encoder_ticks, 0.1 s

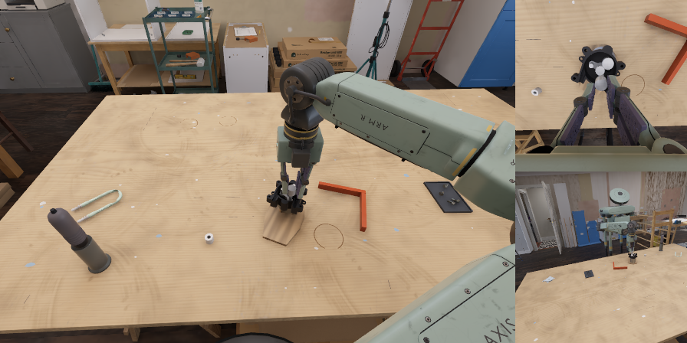R joints 74 107 -79 115 -70 92 46, 636 -100 130, 0 0 -100, -5 -100 0, 19. Torso joints 579. Base. Camera 239 -3 554, 73 -3 -68, -4 -100 0
2896,3267,1149,3361,1253,3099,2568,19,579,0,0,2048

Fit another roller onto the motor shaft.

2897,3264,1144,3364,1247,3094,2568,10,579,0,0,2048
